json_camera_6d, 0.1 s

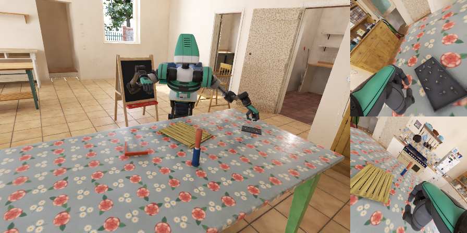R -182 -158 1440, 7 98 17, 52 11 -85, 1, tips 18 35 106, 18 59 108, 6 44 74, -10 40 66, -21 39 59. L 627 38 1613, -6 92 38, -94 -18 30, 2, tips 18 -34 106, 18 -59 108, 6 -43 74, -10 -40 66, -21 -39 59. Base. Camera 1424, 6 -92 -38
{"right": {"position": [-0.182, -0.158, 1.440], "rotation": [0.852, -0.152, 0.501, 0.518, 0.111, -0.848], "gripper": 0.001, "thumb": [0.018, 0.035, 0.106], "index": [0.018, 0.059, 0.108], "middle": [0.006, 0.044, 0.074], "ring": [-0.010, 0.040, 0.066], "little": [-0.021, 0.039, 0.059]}, "left": {"position": [0.627, 0.038, 1.613], "rotation": [-0.344, 0.340, -0.875, -0.937, -0.183, 0.298], "gripper": 0.002, "thumb": [0.018, -0.034, 0.106], "index": [0.018, -0.059, 0.108], "middle": [0.006, -0.043, 0.074], "ring": [-0.010, -0.040, 0.066], "little": [-0.021, -0.039, 0.059]}, "base": [0.000, 0.000, 0.000]}

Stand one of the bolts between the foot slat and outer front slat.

{"right": {"position": [-0.182, -0.157, 1.440], "rotation": [0.852, -0.152, 0.501, 0.518, 0.111, -0.848], "gripper": 0.002, "thumb": [0.018, 0.034, 0.106], "index": [0.018, 0.059, 0.108], "middle": [0.006, 0.044, 0.074], "ring": [-0.010, 0.041, 0.065], "little": [-0.021, 0.039, 0.059]}, "left": {"position": [0.628, 0.039, 1.612], "rotation": [-0.352, 0.335, -0.874, -0.934, -0.185, 0.305], "gripper": 0.001, "thumb": [0.018, -0.035, 0.106], "index": [0.018, -0.059, 0.108], "middle": [0.006, -0.043, 0.074], "ring": [-0.010, -0.040, 0.066], "little": [-0.021, -0.039, 0.059]}, "base": [0.000, 0.000, 0.000]}
